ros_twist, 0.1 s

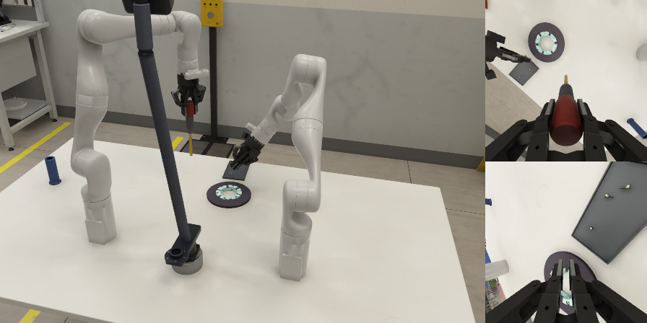R 521 -26 86, -21 58 -79, 45 -66 -60, 9. L 421 129 354, 0 1 -100, -76 65 0, 34. Camera -1001 -411 991, 85 20 -49, 24 -97 2

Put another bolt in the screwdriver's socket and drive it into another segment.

right_twist: {linear: {x: 0.038, y: 0.038, z: 0.007}, angular: {x: -0.27, y: 0.31, z: -0.53}}
right_gripper: {position: 0.009}
left_twist: {linear: {x: 0.000, y: 0.000, z: 0.000}, angular: {x: 0.00, y: 0.00, z: 0.00}}
left_gripper: {position: 0.024}
